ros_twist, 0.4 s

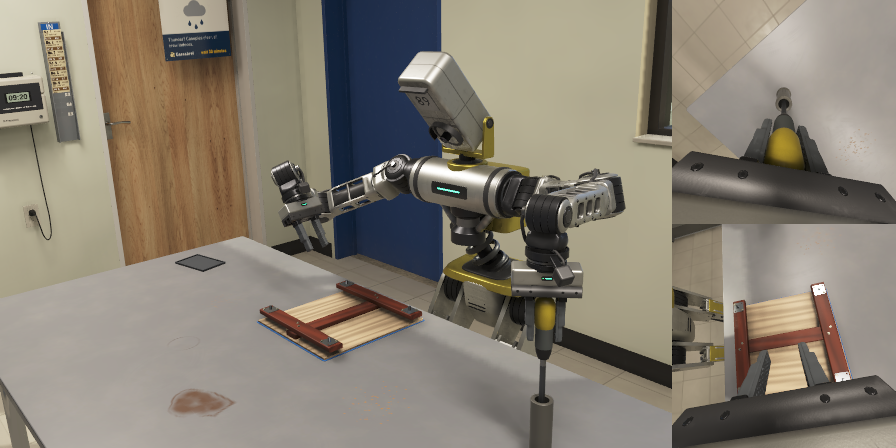R 379 -221 963, 0 58 -82, 100 0 0, 40. L 482 540 1000, 1 1 -100, 62 -79 0, 34. Base. Camera 1418 1157 1529, -60 -75 -29, -77 64 -5

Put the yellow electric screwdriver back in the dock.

right_twist: {linear: {x: 0.000, y: 0.000, z: 0.000}, angular: {x: 0.00, y: 0.00, z: 0.00}}
right_gripper: {position: 0.040}
left_twist: {linear: {x: -0.002, y: 0.000, z: -0.130}, angular: {x: 0.00, y: 0.00, z: 0.00}}
left_gripper: {position: 0.000}
cmd_vel: {linear: {x: 0.000, y: 0.000}, angular: {z: 0.000}}
